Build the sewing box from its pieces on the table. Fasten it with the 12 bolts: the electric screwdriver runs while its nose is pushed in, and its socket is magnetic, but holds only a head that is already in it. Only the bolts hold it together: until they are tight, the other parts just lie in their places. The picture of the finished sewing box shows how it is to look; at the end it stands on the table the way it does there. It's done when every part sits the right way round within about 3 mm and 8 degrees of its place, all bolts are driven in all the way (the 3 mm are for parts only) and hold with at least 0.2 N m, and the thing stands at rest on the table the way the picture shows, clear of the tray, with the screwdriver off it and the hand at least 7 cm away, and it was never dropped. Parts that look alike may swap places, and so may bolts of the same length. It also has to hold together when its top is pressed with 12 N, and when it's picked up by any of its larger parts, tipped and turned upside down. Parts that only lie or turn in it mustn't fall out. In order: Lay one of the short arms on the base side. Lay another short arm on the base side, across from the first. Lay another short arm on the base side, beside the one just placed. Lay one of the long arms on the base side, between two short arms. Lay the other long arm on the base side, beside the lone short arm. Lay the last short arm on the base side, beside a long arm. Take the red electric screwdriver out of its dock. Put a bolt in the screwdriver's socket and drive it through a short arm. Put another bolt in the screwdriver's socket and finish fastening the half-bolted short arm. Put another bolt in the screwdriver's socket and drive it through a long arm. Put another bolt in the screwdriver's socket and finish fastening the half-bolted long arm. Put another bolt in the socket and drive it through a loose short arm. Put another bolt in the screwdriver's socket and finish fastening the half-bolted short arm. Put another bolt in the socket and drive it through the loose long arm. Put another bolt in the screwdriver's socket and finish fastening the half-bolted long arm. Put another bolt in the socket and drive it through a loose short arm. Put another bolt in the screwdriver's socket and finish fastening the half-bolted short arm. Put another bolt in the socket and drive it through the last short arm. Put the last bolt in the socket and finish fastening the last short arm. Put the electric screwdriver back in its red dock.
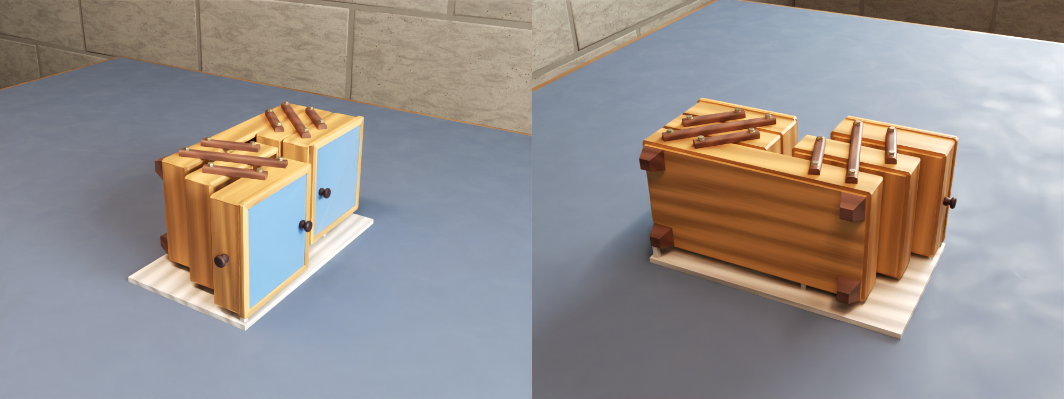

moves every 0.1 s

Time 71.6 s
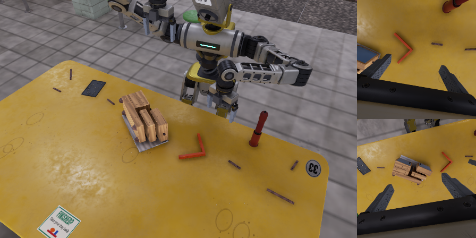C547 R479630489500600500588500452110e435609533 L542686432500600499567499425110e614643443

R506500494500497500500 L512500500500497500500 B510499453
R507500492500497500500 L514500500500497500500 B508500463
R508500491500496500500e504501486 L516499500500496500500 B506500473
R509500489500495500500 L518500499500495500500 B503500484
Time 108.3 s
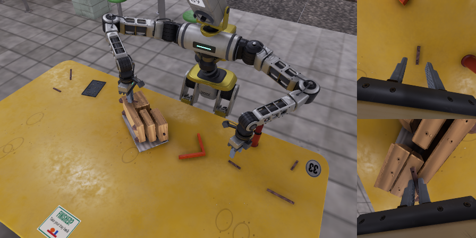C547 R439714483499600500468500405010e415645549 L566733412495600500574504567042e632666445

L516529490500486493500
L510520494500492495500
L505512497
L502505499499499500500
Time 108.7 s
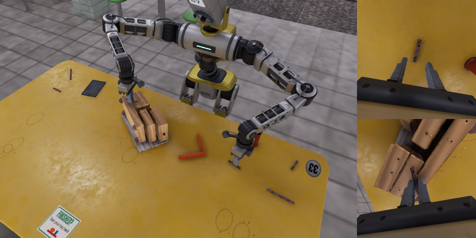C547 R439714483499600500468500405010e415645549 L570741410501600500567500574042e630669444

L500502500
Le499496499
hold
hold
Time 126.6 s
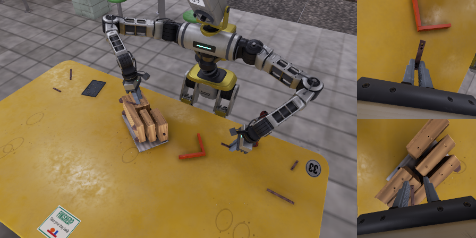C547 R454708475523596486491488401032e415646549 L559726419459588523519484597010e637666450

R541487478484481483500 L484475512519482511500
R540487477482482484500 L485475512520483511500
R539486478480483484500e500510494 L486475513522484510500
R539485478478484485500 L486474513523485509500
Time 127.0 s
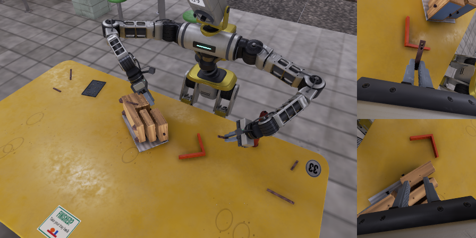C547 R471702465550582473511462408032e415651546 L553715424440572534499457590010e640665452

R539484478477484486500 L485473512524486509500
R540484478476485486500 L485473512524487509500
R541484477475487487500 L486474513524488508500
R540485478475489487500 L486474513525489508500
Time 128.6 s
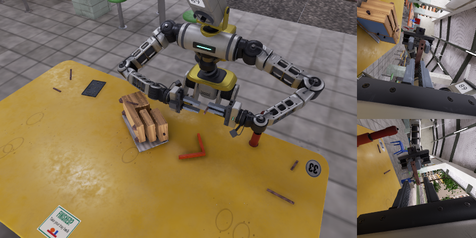C547 R523682438589500454499400500032e433693522 L532682441412500547500400500010e640668453

hold
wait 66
R501500499
R503500498
R506500497499500500487
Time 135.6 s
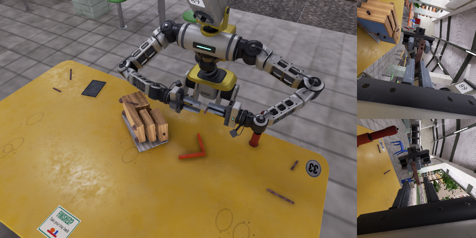C547 R523682437589500454499400500032e433693521 L532682441412500547500400501010e640668453

R510500496
R512500496499500499500
R512500495
R510500495499500499500
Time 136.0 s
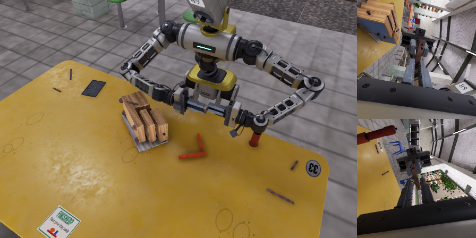C547 R528682435589498454499400501019e436694518 L532682441412500547500400501010e640668453

R507500497
R505500498
R503500499
R502500499
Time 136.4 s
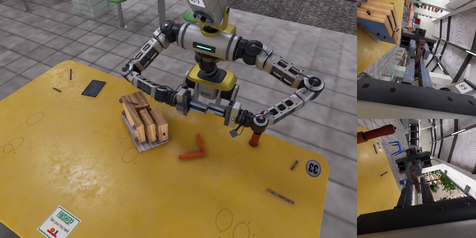C547 R530682434589497454498400502019e438695516 L532682441412500547500400501010e640668453

hold
hold
R500500500500500500481
hold
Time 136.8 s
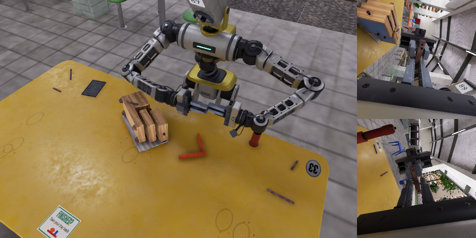C547 R530682434589497454498400502009e438695516 L532682441412500547500400501010e640668453

hold
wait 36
L500500500500500500514
L500500500500500500512
hold
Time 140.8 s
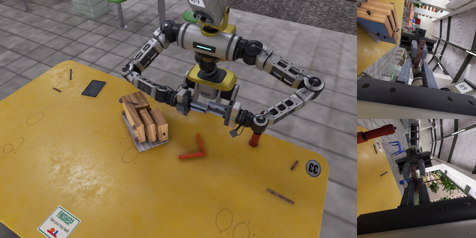C547 R530682434589497454498400502009e438695516 L532682441412500547500400500022e640668453

hold
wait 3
R499500501 L502500498
R496500502 L506500496
R490500505 L514502494499500499500
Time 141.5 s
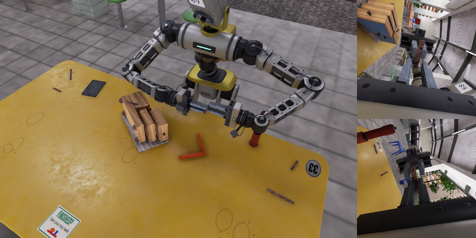C547 R530682435589498454498400502009e437695517 L533682440412500547500400500022e641667453

R484501508501500502500 L522505492498501497520
R476504511504500505500 L530510490495501494500
R469508512507500509500 L535515489493501491500
R465512513511500515500 L540521490490500487500
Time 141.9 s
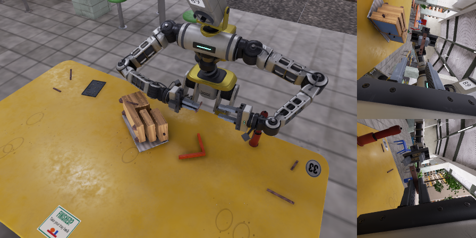C547 R520684439588506454505400496009e430690523 L545686436412511547492401507042e645664457

R463515513515500519500e472448513 L544525491488500484500
R461516512517501521500 L545527490488501483500
R460517512518502522500 L544528490488502483500
R458517513518503523500 L544528490488502483500
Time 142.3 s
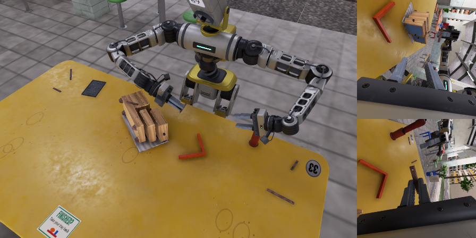C547 R503691444580542458533410473009e420669528 L564698432419539543469408524042e650660464

R457517513517503523500 L546527490487502482500
R455518513517504524500 L546526489487502482500
R454518513517504524500 L546525488488502482500
R455517514517504524500e501474499 L547525489489502483500
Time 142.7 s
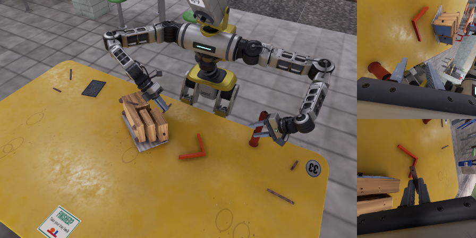C547 R484698450558576469558436450009e418657531 L584709427434566536448425541042e653656469

R456516514516504524500 L548524490488503483500
R457515513515505524500 L548524490488503482500
R457515513514505524500 L547524489489503482500
R458515513513505523500 L546524489490503482500
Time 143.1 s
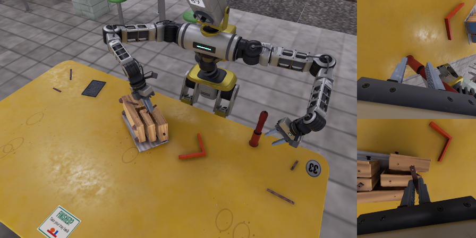C547 R465705456526596485570471435009e420648529 L604719422454585525433449554042e655654473

R462515513512504521500e505488491 L546523488490503483500e503499507
R471516510510503516500 L547523488489503483500
R481516506506502511500 L546523488489503482500
R491514503503501505500 L546525488490503482500
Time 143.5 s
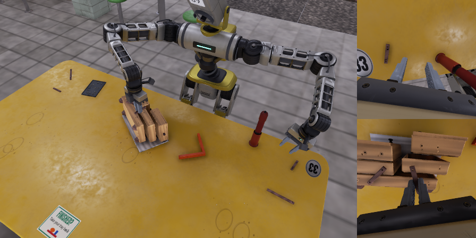C547 R452711461501600499570498429009e421645526 L624729417479597512426476563042e656653476

R498509501501500502500 L544523488491503483500
L536522491492503486500
L526519494494502490500
L514514498497501495500
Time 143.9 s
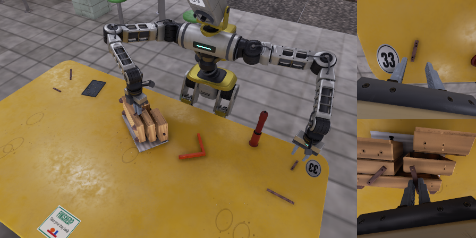C547 R451714461499600500570500429009e421646525 L640738413499600502427498568042e656653475

L505509499499500498500
L501504500
hold
hold
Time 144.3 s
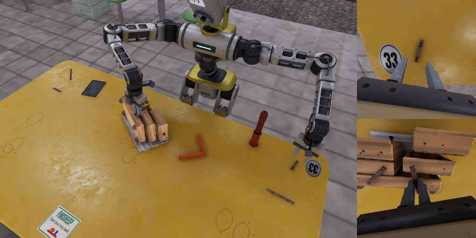C547 R451714461499600500570500429009e421646525 L641741413501600501427500568042e656653475

hold
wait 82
R500501500 L500502500
R500503500 L500505501500500500478
R500506500 L500510502
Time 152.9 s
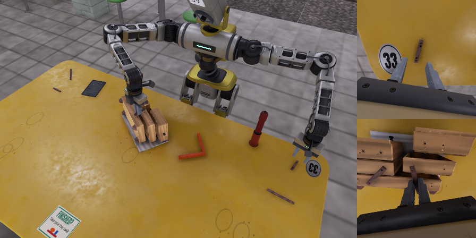C547 R451714461499600500570500429009e421646525 L641741413501600501427500568031e655653475

R500508500 L501515503
R500508500500500499500 L501519503
R500507500 L502519503
R500505500 L501516502
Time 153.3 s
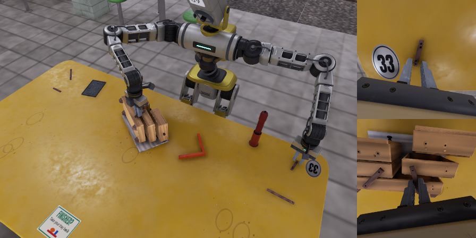C547 R451718461500600500570499429009e421648525 L642749414501600501427500568020e655655473

R500504499 L500512502
R500503499 L500507501
R500503500 L500504500
L500503500
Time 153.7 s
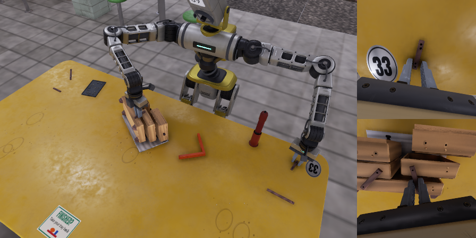C547 R451719461500600499570499429009e421649525 L642752415501600501427500568020e654656471

R500503501
hold
L500500500500500500480
hold
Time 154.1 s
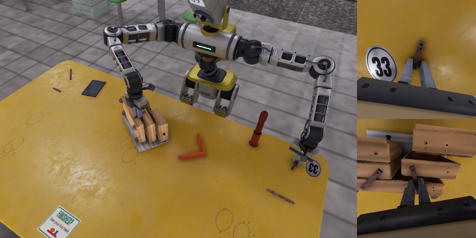C547 R451719461500600499570499429009e421649525 L642753415501600500427500568010e654656471

R500502500
hold
hold
hold
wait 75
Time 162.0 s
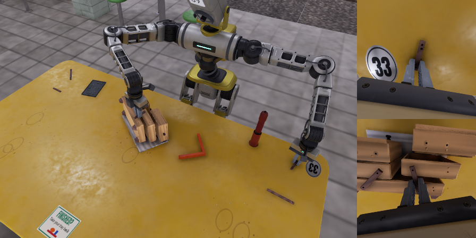C547 R451719461500600499570499429009e421649525 L642753415501600501427500568010e654656471

R500503500500500500515
R500503500500500500509 L500497499
R500502500 L500492499
L497485500500501501500
